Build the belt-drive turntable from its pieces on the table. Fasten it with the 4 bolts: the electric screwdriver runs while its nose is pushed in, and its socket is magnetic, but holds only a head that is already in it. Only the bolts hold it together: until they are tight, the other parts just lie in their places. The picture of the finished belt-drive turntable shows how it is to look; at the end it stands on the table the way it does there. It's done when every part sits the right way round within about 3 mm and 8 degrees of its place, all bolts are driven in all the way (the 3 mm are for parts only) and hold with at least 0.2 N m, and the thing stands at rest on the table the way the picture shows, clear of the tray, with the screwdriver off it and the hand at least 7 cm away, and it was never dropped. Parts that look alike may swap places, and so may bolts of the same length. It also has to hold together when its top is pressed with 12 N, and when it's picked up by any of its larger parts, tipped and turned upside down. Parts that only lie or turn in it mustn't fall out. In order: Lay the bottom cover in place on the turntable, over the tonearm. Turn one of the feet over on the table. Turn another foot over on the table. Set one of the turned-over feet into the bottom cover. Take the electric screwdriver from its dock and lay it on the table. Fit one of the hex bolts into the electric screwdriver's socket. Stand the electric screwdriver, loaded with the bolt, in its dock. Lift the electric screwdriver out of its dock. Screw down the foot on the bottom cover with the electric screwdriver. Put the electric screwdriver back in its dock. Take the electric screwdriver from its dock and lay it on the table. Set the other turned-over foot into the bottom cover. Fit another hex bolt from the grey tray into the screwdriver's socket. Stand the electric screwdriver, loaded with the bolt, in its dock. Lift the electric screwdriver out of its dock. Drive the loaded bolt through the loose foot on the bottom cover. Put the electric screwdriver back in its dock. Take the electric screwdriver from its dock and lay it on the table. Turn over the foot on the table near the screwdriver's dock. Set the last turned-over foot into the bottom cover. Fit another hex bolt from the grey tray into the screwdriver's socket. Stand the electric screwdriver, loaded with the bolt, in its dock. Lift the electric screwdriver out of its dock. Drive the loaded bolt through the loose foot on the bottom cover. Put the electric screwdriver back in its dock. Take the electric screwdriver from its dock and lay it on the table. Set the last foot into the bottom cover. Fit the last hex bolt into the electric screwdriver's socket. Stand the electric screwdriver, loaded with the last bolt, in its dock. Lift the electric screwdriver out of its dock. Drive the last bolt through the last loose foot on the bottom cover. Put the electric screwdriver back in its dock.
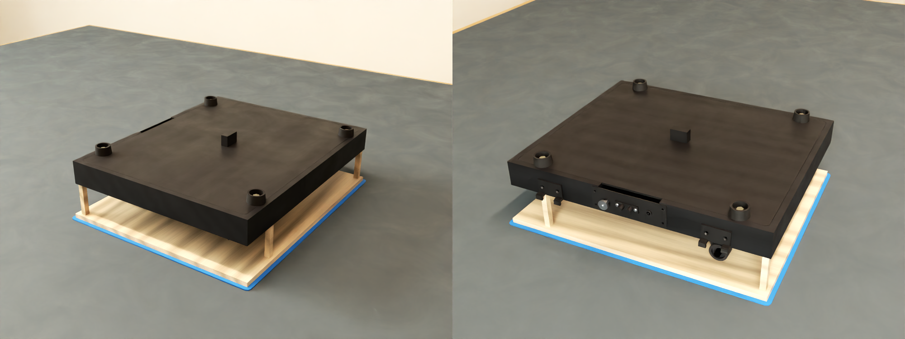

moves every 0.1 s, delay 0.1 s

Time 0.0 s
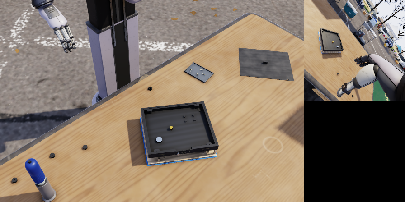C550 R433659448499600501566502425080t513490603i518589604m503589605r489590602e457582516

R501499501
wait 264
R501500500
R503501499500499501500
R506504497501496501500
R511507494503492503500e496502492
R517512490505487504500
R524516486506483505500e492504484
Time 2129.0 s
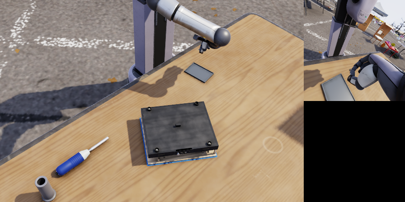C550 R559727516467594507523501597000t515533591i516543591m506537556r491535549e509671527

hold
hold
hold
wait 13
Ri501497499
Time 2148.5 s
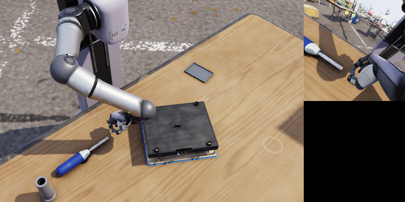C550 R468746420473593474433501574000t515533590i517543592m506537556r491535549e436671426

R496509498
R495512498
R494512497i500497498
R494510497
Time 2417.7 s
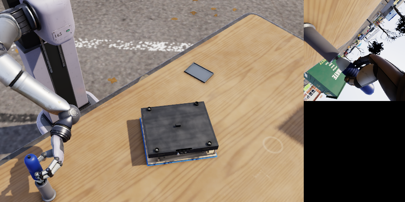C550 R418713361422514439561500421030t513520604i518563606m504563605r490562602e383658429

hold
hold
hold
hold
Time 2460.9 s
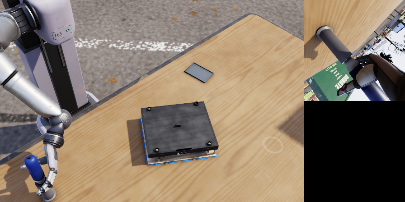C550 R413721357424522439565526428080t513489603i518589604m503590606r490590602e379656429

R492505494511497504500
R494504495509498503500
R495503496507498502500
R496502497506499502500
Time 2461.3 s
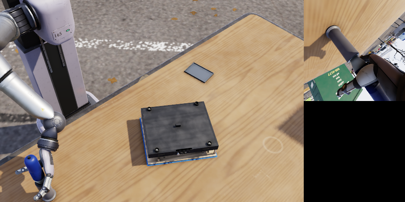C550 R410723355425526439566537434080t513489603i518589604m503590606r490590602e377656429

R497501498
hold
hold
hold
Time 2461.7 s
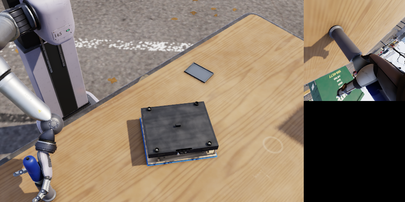C550 R409724354425527440566540436080t513489603i518589604m503590606r490590602e377656429

hold
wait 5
Ri500499501
Rt503509502i500481503m500492500r500498501
Rt509529503i500454492m501466493r500480501
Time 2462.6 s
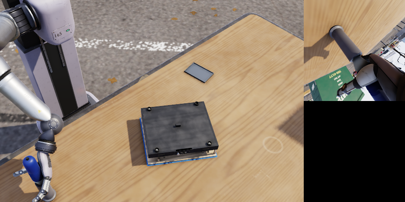C550 R409724354425527440566540436080t513490603i518588605m503589606r490590602e377656429

Rt512551493i499447467m501446468r501447482
Rt512552483i499467450m501456456r502446459
Rt506537481i499491461m500480459r500468449
Rt503516489i500501480m500496480r500492465
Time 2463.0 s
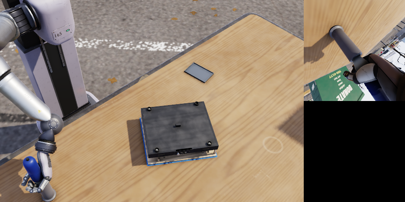C550 R409724354425527440566540436000t527541597i517533572m504535572r491533574e377656429

Rt500513488i500503481m500499485r500500487
Rt500508493i501504480m500500484r501500486
Rt498511492i501505479m501500483r501501485
Rt499510493i501506478m501501482r501502483
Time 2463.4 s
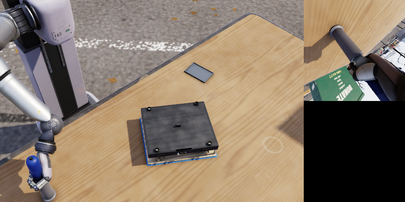C550 R409724353425527440565541436000t529549588i517533570m504534569r491530564e377656429

Rt499510493i501507478m501502481r501503482
Ri501507477m500502479r501503481
R501494502t499510494m500503478r500504480
R502488503t499510494i500506478r500505479e493496501
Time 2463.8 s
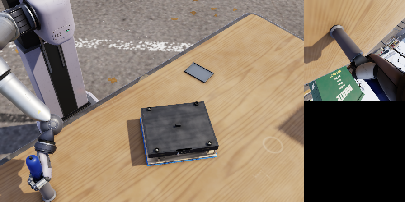C550 R409724353425527440565541436000t529551586i517532569m505533568r492530564e377656429

R502476503t499511494m500504477
R501463503t498511493i500507478r500505478
R499451503501500499500t498512493i500507476m500503476
R499441502502500500500t498510494i500507475r500505477
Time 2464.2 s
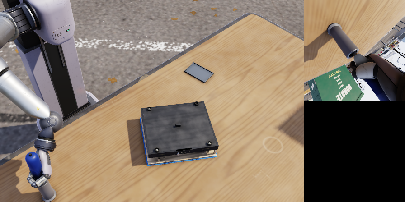C550 R409717354425527440566541436000t530552586i517532569m504532568r492529563e374652430

R500438501503500500500m500503475e484477511
R500441500t498511494i500507475r501505476
R500450500m500503474
R500462500t498512493i500507474r501506475
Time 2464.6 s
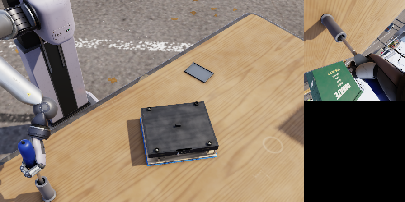C550 R409700354425528440565542437000t530551587i517532568m504532567r492528563e370645433

R501474500501500499500
Rt497513492m501506473r500508475
R501492501r500508476
Ri499507474m501506475
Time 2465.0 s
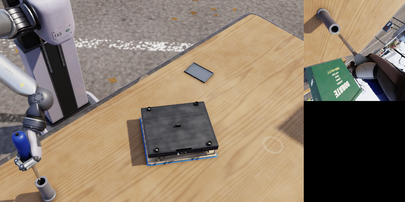C550 R409693353425529441566543438000t530551588i517531568m505531567r492528563e369643434

Rt497513491m500506474r500508475
Rm500506475
Rm500506473r500508476
Rm500506475
Rm500506474r500508475
Rm500506475
Rt497512492m501506474r500508476
Rm501506475
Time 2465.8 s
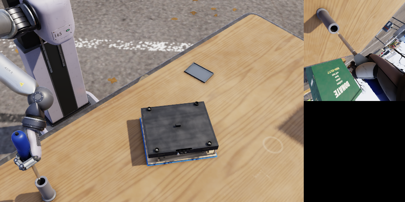C550 R409693353425529441566543438000t530551588i517531568m504531567r492528563e369643434

Rt498512493m501506474r500508475
Rm500506475
Rm500506473r500508476
Rm500506475
Rm500506474
Rm500506475r500508475
Rm501506474
Rm501506475r500508476
Rm501506474
Rm500506475
Rm500506473r500508475
Rt497512493m500506475
Rm500506474r500508476
Rm500507475
Rm501506474
Rm501506475r500508475
Rm501506474
Rm500506475r500508476
Rm500506474
Rm500506475
Rm501506474r500508475
Rm501507475
Rm501506474r500508476
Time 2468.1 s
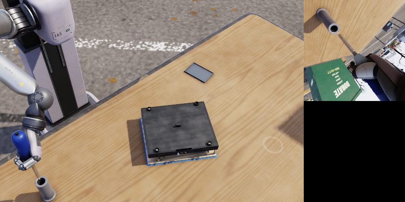C550 R409693353425529441566543438000t529551588i517531568m505531567r492528563e369643434

Rm500506475
Rm500506474
Rm500506475r501508475
Rm501506474
Rm501507475r500508476
Rm501506474r500508475
Rm500506475
Rm500506474
Rm500507475r500508476
Rm500506474r500508475
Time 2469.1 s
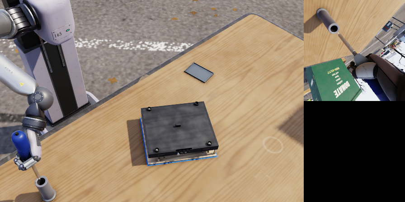C550 R409693353425529441566543438000t529551588i517531568m504531567r492528563e369643434

Rm500507475
Rt498512492i500507474m501506474
Rm501507475r500508476
Rm501506474r500508475
Rt498511493m500507475r500508476
Rm500506474r500508475
Rm500507475r500508476
Rm501506474r500508475
Rm501507475r500508476
Rt498511494m501506474r500508475
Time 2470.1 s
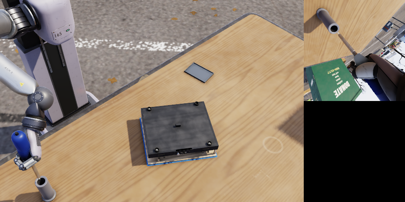C550 R409693353425529441566543438000t530551588i517531568m504531567r492528563e369643434

Rm500507475r500508476
Rm500506474r500508475
Rt498511493m500507475r500508476
Rm501506474r500508475
Rm501507475r500508476
Rt499511493m501506474r500508475
Rm500507475r500508476
Ri499508474m500506474r500508475
Ri499506475m500507475r500508476
Rm500506474r500508475
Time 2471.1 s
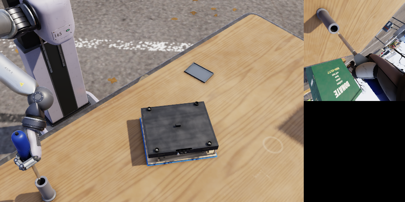C550 R409693353425529441566543438000t531551587i517531568m505531567r492528563e369643434

Ri499507474m501507475r500508476
Rm501506474r500508475
Ri499508475m501507475r500508476
Ri499506474m500506474r500508475
Ri499506475m500507475r500508476
Ri499507475m500506474r500508475
Ri499507474m500507475r500508476
Rm501506474r500508475
Rt497511494m501507475r500508476
Ri499506475m501506474r500508475
Rm500507475r500508476
Rm500506474r500508475
Ri499506474m500507475r500508476
Rm501506474r500508475
Ri499507475m501507475r500508476
Rm501506474r500508475
Ri499505475m500507475r500508476
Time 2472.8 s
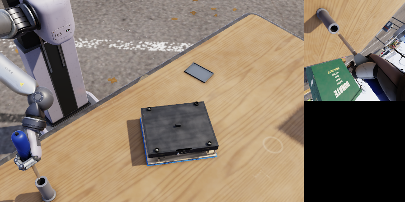C550 R409693353425529441566543438000t530551588i517531568m505531567r492528563e369643434

Ri499506475m500506474r500508475
Rm500507475r500508476
Rm501506474r500508475
Ri500507474m501507475r500508476
Rt498511493m501506474r501508475
Ri500507475m501507475r500508476
Ri499506474m501506474r500508475
Ri499506475m500507475r500508476
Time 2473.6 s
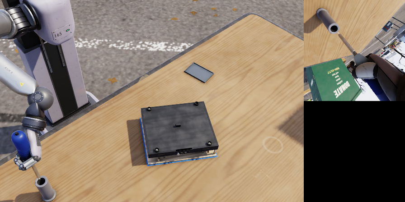C550 R409693353425529441566543438000t531551588i517531568m505531567r492528563e369643434

Ri499507475m500506474r500508475
Ri499507474m500507475r500509476
Ri499506475m501506474r500508475
Rm501507475r500508476
Ri500507475m501506474r500508475
Ri499506474m500507475r500508476
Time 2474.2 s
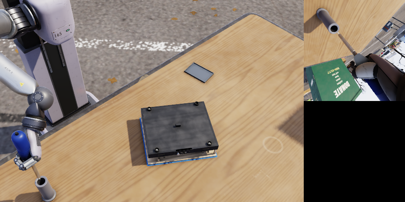C550 R409693353425529441566543438000t531551588i517531568m505531567r492528563e369643434

Rm500506474r500508475
Ri499506475m500507475r500509476
Ri500507475m501506474r500508475
Ri500507474m501507475r500509476
Ri499506475m501506474r500508475
Rm501507475r500509476
Rm500506474r500508475
Ri499507475m500507475r500509476
Ri499507474m500506474r500508475
Rm501507475r500509476
Ri499505475m501506474r500508475
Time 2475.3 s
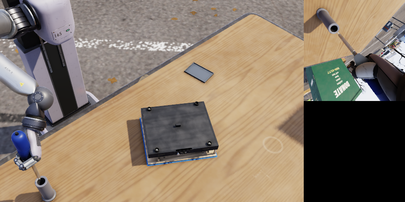C550 R409693353425529441566543438000t531551588i517531568m505531567r492528563e369643434

Ri499506475m501507475r500509476
Ri500507476m501506474r500508475
Ri499506474m500507475r500509476
Rm500506474r500508475
Rm500507475r500509476
Ri500507474m501506474r500508475
Ri500507476m501507475r500509476
Ri500507474m501506474r500508475
Rm501507475r500509476
Rm501506474r500508475
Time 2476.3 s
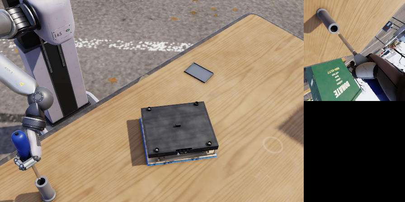C550 R409693353425529441566543438000t531551588i517531568m504531567r492528563e369643434

Ri499506476m500507475r500509476
Ri499506475m500506474r500508475
Rm500507475r500509476
Ri499507475m501506474r500508475
Ri499507474m501507475r500509476
Ri499506475m501506474r500508475
Rt498511494m501507475r500509476
Rm501506474r500508475
Ri500507474m500507475r500509476
Rm500506474r500508475 B500502500
Ri500507476m500507475r500509476 B501508500
Ri499507474m501506474r500508475 B502517500
Rt498511493i499507476m501507475r500509476 B504528500
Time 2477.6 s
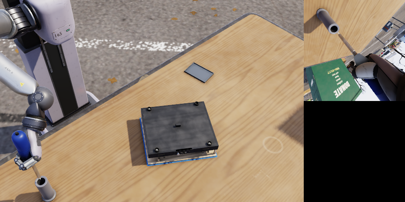C550 R410693354425529441566542438000t531551588i517531568m504531567r492528563e372643436

Ri499506474m501506474r500508475 B505538500
Ri499506475m501507475r500509476 B506547500
Ri500507475m501506474r500508475 B507554500
Ri499507474m501507475r500509476 B508561499
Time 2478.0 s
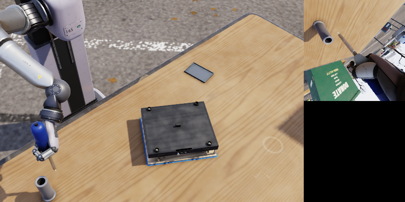C550 R424692363425529441566542438000t531551588i517531568m505531567r492528563e387643446

Rm500506474r500508475 B509566499
Rm500507475r500509476 B509570500
Rm500506474r500508475 B509571500
Ri499505475m501507475r500509476 B509572500
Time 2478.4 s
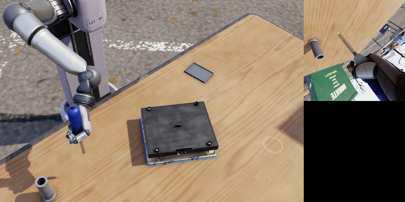C550 R447692379425529441566543438000t531551588i517531568m504531567r492528563e410643462

Ri500507474m501507474r500508475 B509571499
Rm501507475r500509476 B509569499
Rm501507474r500508475 B509565500
Ri500507476m501507475r500509476 B508560500
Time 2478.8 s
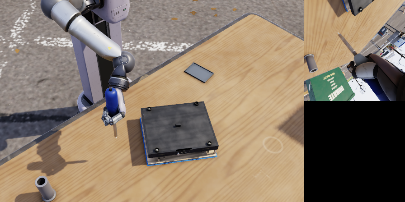C550 R471692395425529441565543437000t531551588i517531568m505531567r492528563e434643478

R500498501i499506474m501507474r500508475 B507553500
Rm500507475r500509476 B506545500
Rm500507474r500508475 B505536500
Ri499506476m500507475r500509476 B503527500
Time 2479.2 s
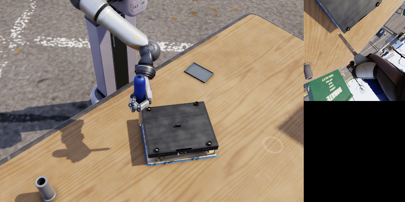C550 R489692406425529441565543437000t531551588i517531568m504531567r492528563e450643488

Ri499505475m501507474r500508475 B502516500
Ri499506476m501507475r500509476 B501507500
Ri499507475m501507474r500508475
Ri499506476m501507475r500509476
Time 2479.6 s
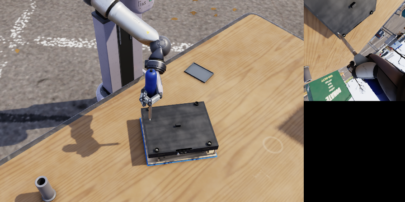C550 R494692410425529441565543437000t531551588i517531568m505531567r492528563e454643491

Ri500507475m501507474r500508475
Ri499507474m500507475r500509476
Rm500507474r500508475
Ri499505475m500507475r500509476
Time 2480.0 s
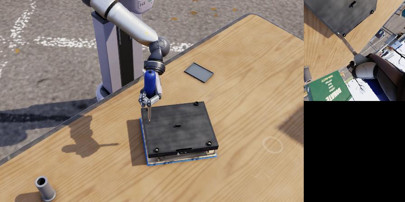C550 R493692410425529441565543437000t531551588i517531568m504531567r492528563e454643491

Rm501507474r500508475
Rm501507475r500509476
Ri500507474m501507474r500508475
Ri499506475m501507475r500509476
Rm501507474r500508475
Rt497511494m501507475r500509476
Ri500507475m500507474r500509475
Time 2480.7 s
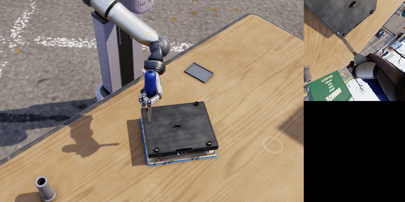C550 R493692409425529441565543437000t531551588i517531568m504531567r492528563e454643491

Rm500507475r500509476
Ri499506476m500507474r500508475
Ri499507475m501507475r500509476
Rm501507474r500509475
Rm501507475r500509476
R505498505i499505475m501507474r500508475
R512499509i499506476m501507475r500509476
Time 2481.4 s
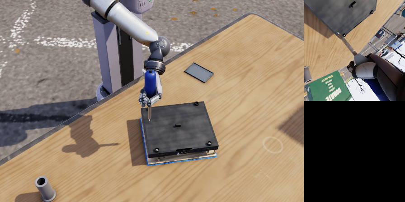C550 R493692409425529441565543437000t531551588i517531568m505531567r492528563e454643491

R523501516i499505475m501507474r500508475
R533502522501500500500i499506476m501507475r500509476
R544503530i499505475m501507474r500508475
R553504536m500507475r500509476e536498503
